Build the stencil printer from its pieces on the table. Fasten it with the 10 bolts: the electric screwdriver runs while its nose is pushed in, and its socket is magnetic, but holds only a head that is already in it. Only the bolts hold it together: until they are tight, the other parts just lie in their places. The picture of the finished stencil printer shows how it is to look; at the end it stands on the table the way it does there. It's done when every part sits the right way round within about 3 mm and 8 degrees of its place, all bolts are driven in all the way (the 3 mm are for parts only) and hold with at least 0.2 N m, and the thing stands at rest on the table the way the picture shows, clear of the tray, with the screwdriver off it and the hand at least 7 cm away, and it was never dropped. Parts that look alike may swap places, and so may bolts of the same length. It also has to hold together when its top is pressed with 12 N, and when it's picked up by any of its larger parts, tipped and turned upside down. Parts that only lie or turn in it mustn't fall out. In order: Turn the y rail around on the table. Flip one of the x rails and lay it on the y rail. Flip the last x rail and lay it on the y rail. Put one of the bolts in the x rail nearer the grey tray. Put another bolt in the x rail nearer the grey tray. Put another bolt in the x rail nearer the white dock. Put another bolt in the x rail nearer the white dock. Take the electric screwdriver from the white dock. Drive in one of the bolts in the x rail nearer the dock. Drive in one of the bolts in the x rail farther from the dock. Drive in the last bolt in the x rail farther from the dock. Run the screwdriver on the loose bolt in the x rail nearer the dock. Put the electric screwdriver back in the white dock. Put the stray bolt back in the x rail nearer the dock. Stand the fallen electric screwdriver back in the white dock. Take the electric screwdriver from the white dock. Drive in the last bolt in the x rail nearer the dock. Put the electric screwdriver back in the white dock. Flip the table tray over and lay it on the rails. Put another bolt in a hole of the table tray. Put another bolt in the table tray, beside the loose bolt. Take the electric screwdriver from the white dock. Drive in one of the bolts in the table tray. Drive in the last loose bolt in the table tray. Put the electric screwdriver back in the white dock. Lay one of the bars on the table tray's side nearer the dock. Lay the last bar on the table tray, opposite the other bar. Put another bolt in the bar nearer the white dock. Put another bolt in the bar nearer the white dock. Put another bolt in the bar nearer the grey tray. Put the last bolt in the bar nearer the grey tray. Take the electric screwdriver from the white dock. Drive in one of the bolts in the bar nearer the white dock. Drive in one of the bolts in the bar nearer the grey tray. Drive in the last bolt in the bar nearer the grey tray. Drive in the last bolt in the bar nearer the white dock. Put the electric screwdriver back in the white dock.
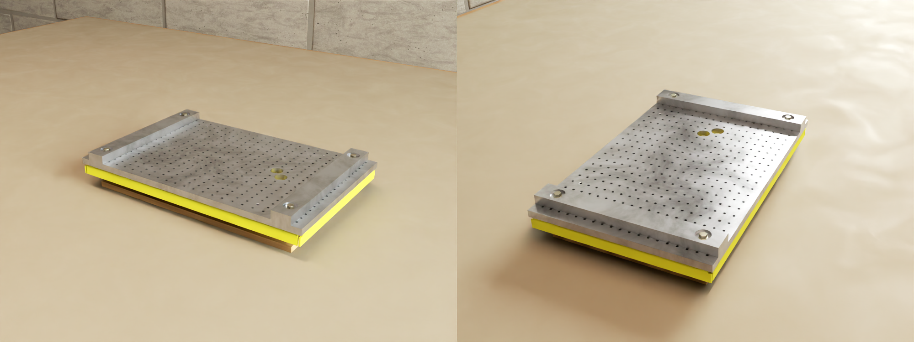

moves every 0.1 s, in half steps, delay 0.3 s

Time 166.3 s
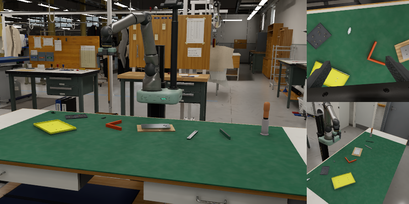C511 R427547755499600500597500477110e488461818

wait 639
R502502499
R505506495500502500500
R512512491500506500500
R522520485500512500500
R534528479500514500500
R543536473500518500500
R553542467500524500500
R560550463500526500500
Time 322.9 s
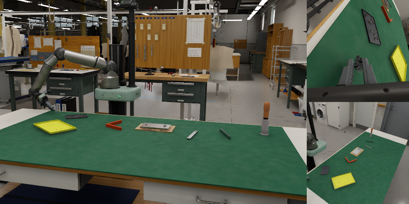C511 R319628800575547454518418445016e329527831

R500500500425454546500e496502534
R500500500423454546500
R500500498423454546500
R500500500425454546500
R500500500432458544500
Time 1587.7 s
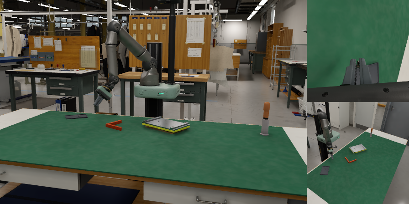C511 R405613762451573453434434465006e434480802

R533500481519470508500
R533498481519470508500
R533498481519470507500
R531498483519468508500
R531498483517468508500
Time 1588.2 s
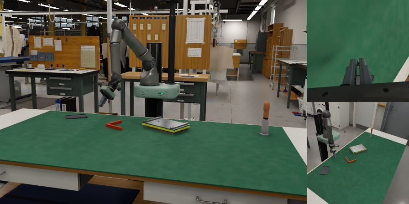C511 R414612758458578454454438437006e443477793

R533500483517470508500
R533500483517470508500
R533500481515468508500
R533500483515468508500
R533500483515466508500
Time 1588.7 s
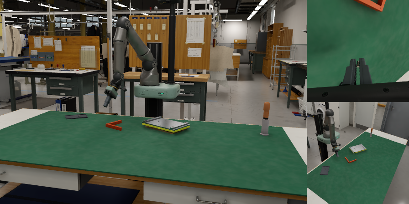C511 R423612753465583456481448417006e452474788

R533500481515466508500
R533500483515468506500
R531500483513468505500
R531498483511466507500
R531498481511466507500
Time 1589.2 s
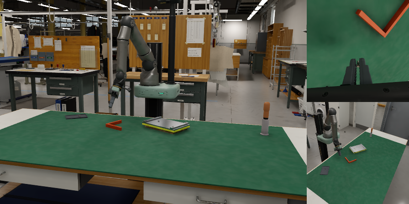C511 R433612748473587458513460409006e460472784

R533500481511466507500
R533500483511466507500
R532500485511466507500
R533502483509466506500
R533502481509464506500
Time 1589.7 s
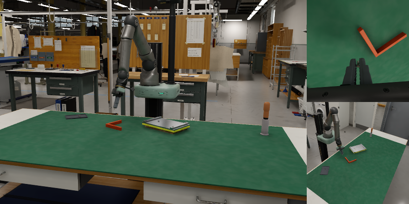C511 R440612743480589460541471414006e466471781

R533500483509464504500
R533498483507466504500
R531498483507466506500
R533498483507464506500
R533500483507464504500
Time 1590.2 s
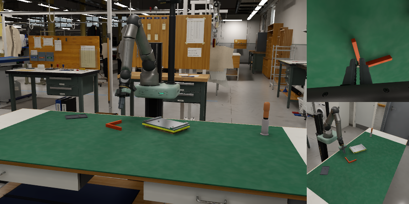C511 R450612738488592463572482433006e470470779

R531500483505464503500
R531500483505464503500
R533498483503466503500
R533498483503466505500
R531500483503464505500
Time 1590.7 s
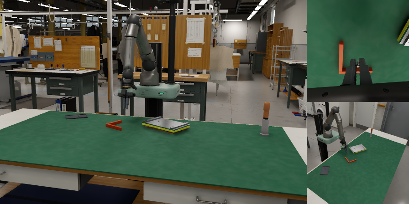C511 R459611733496594466591490461006e471470779

R531500483503464503500
R531500483501464502500
R531498483501464502500
R531498483501464502500
R531500483500464502500
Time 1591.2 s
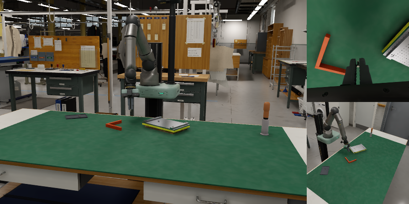C511 R468611728504595469600494494006e468471779

R531500481500464502500
R531500483500464502500
R533500483500464502500e452524503
R533500483498464500500
R529498482498464500500
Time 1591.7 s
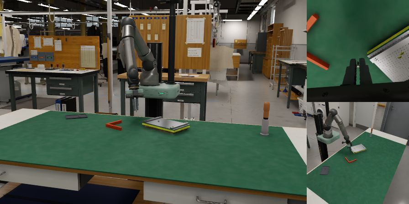C511 R477611723511595472596497529006e460474780

R531500483498464501500
R533504483496466501500
R528510486496470499500
R521516489498476500500
R517524490498482500500
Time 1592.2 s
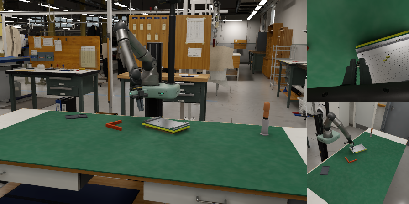C511 R486611718519595476580499560006e448482780

R512528493498486500500
R507526496498492501500
R502524499
R502518500500500500500
R500512500
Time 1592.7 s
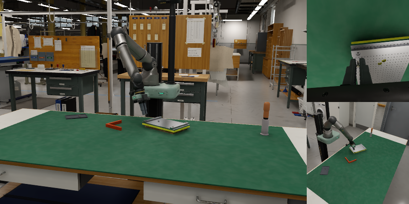C511 R491617715524595478567500575006e444490775

R498506500
hold
R500500500
hold
hold
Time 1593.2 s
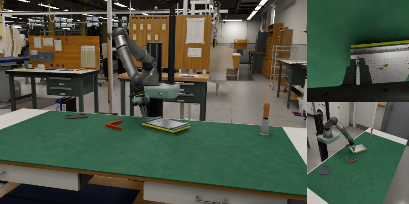C511 R491620715524595478566501575006e445492772

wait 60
R500502500
R500504500500498502500
R500508500501498504500
R502512500501500506500
R502512500
R502508500
R500506500500500502500
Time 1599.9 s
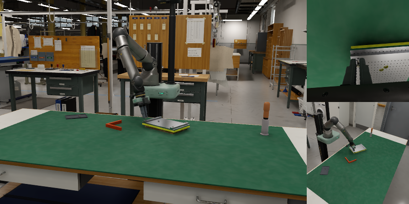C511 R492622715522595479566502575006e447492771

R498506500
hold
R498502500
R500502500
hold
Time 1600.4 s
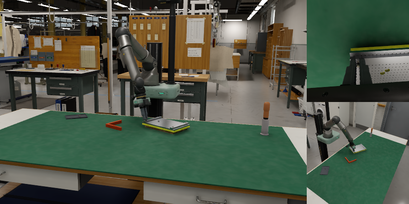C511 R492624715520596478566504575006e452491768

hold
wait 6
R500502500
R500504500
hold
R500502498500500500514
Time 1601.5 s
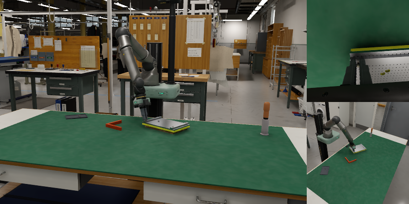C511 R492624715520596478566504575006e452491767

R500500498500500500505
R500500500
hold
R500498500
R500486498
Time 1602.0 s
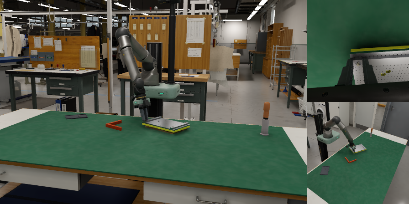C511 R492625715520596478566503575011e453492767

R498474500
R500468500
R502468499
R502480500
hold
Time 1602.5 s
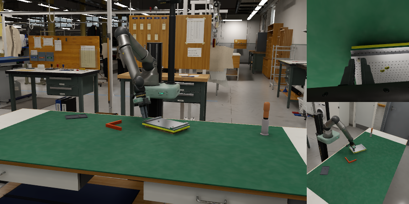C511 R492621715520596478566504575011e451490769

hold
hold
hold
hold
hold
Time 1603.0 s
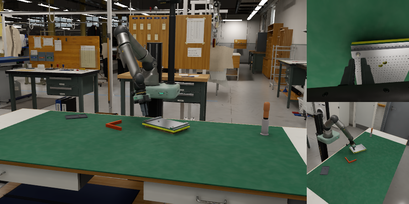C511 R492617715520596478566504575011e450488772

hold
hold
hold
hold
hold
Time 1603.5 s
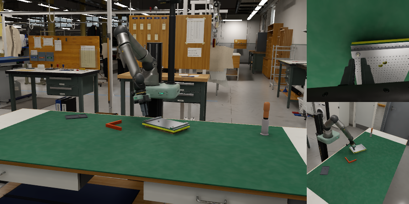C511 R492617715520596478566504575011e450488772

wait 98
R498500500500502500500
R495500503500504500500
R492500506502510500500
R488500509502516499500
R483500510500522498500
R476500515502528500500
R475500517502532500500
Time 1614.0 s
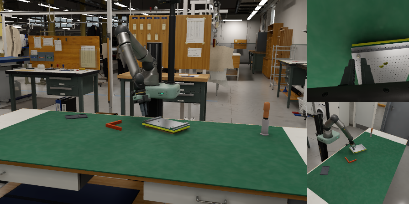C511 R491617716519596478570503571011e451487772

R473500518500534498500
R473502520500536498500
R471502518500538498504
R472500516500538498500
R469498517500538498497
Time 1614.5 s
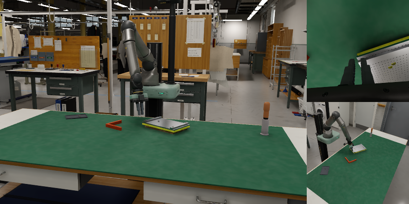C511 R484618720513596474588501548011e461480772

R471498518500538498500
R471500518499536498500
R471500518499536498500
R471500518497536497500
R471500518497536497500
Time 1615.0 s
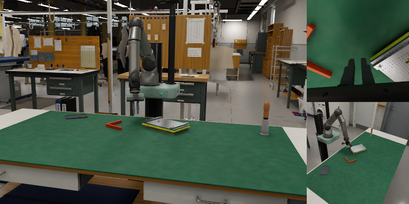C511 R475618725505595471599498513012e474475771

R472500516497538497500
R472502516497538495500
R472502516495536495504
R471500518495536497500
R473498518495536497500
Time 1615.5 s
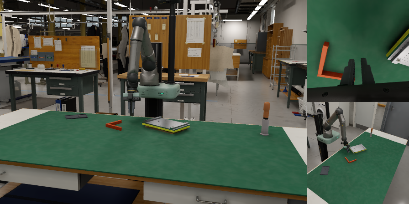C511 R467618730497594467597495477012e480474770

R473498518493536494500
R469498519491536494500e496500499
R469498517491536494500
R472500514493536494503
R472502516491536494500
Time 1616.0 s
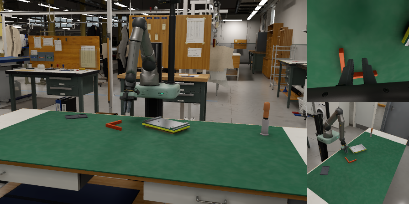C511 R459617736490593464583488445016e480474770

R470502515491536494497
R468500515491534494500
R470500515489534493500
R472500516487534493500
R472502514487534493500
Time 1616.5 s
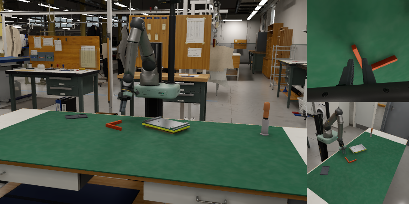C511 R451618740482590461558478422014e477475770

R472500514489534493500
R472500516487534493500
R470500515485534492500
R470500515488534491500
R470500515486534490500
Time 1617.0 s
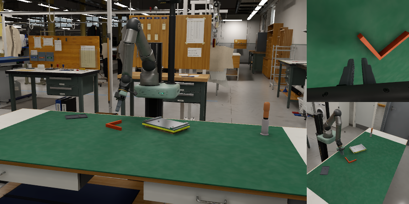C511 R443618744475587458528465411014e470476771

R468500515485534492505e473508508
R468500515485532492500
R470498515483532492500
R467498517483532492497
R468500515484532490500
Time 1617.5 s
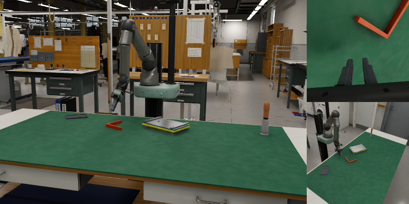C511 R434618749468584456495452413019e462478774

R470500515482532490500
R467498517481530492500
R468498515481530492500
R468498515481530492500
R468498515480530489500
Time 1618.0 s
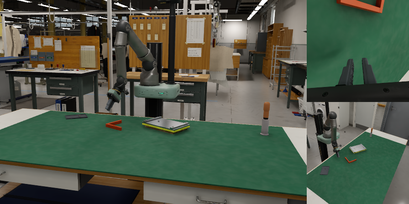C511 R425617753461579453464440428016e452480779

R467498517480530489500e468510521
R467500517480530491500
R470500514480528491504
R470498515478528489500
R469498519478528489497
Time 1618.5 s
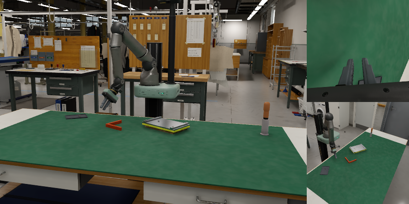C511 R416617758454574451441434454016e443482785

R469500519478528491500
R471502518478528491500
R472500516478526491500
R470498515478526491500
R469498517476526488500
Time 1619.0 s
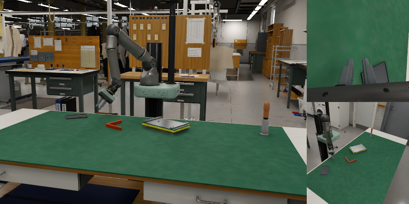C511 R408617762448569450426434488017e433485793

R469496519476526488504
R467496519474524490500
R467500517474524490500
R467500519474524490497
R467500519474524490500
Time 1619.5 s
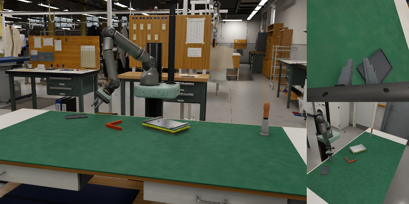C511 R399616767442563449420444522021e425489803

R469500519474524488500e481516539
R469502519474522488500
R469502519474522490500
R471504520472522489500
R471504518472520489500
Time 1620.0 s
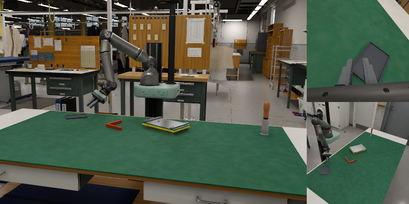C511 R390616772436557448424462552018e418493815

R470506515474520490504
R472512514476518490500
R474520512480514491500e478544557
R479528511485512494500e477554564
R484532507488508497500e480558559
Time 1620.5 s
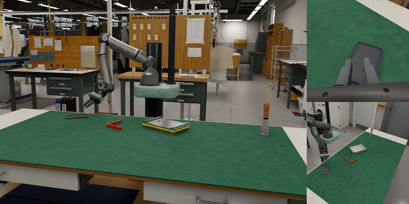C511 R382618777431550447434486574022e413500828

R490532500492504498500
R490532498496502499503
R492526498
R498516500500500500495
R500508500
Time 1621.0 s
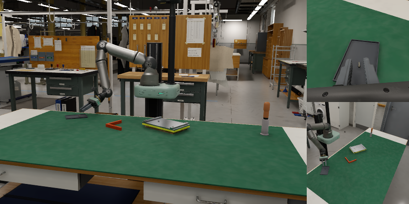C511 R377626778429547448440499580024e407513841

hold
hold
hold
hold
hold
hold
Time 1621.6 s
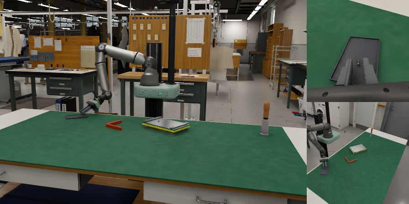C511 R376629778429546448440499580020e406518841

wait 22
R500500500500500500497
R498502500
R495506497500500500495
R491510494
R490514491500502500500
R492514492
R493512494
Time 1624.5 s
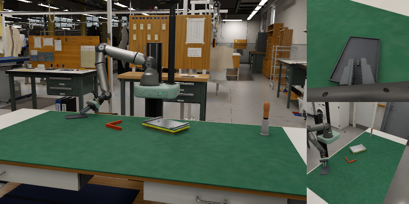C511 R375630777429546448440499580012e406518841

R497508497
R498506500500500500503
R500504500
R500504500500500498496
hold
